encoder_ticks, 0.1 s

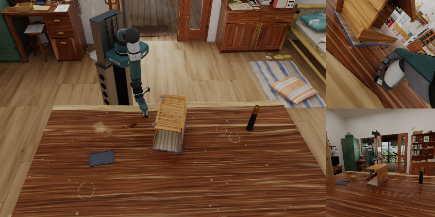R joints 32 55 130 -49 3, 449 -226 8, 13 -5 -99, 82 -56 13, 0, tips 18 36 106, 18 57 108, 6 43 74. Torso joints 666. Base. Camera 1321 -1146 1282, -44 57 -69, 79 62 1
2416,2670,3522,1493,2077,0,18,36,106,18,57,108,6,43,74,666,0,0,2048

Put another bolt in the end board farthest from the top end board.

2414,2687,3512,1488,2080,0,18,36,106,18,58,108,6,43,74,666,0,0,2048
